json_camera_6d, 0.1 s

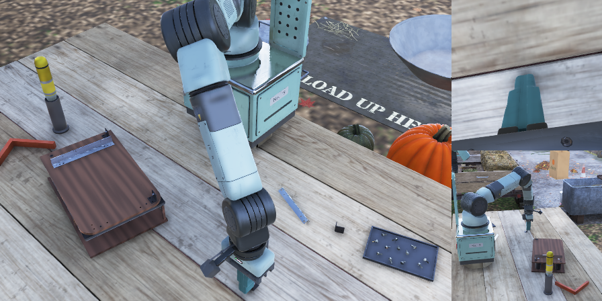R 42 272 970, 1 75 66, -74 -44 51, 0. Camera 871, -1 -75 -66
{"arm": {"position": [0.042, 0.272, 0.970], "rotation": [-0.669, 0.497, -0.552, -0.743, -0.436, 0.508], "gripper": 0.000}}

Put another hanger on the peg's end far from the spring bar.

{"arm": {"position": [0.042, 0.274, 0.971], "rotation": [-0.669, 0.497, -0.552, -0.743, -0.436, 0.508], "gripper": 0.000}}
